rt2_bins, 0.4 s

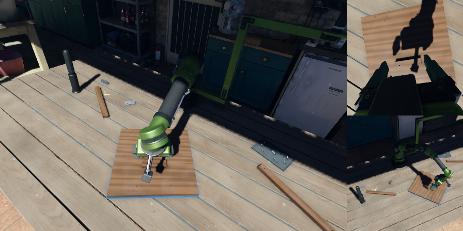R 453 161 75, -38 -30 -87, -63 78 0, 94. Camera 792 431 593, -67 -40 -62, -57 82 8

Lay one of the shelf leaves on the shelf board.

0 103 89 143 158 92 134 38
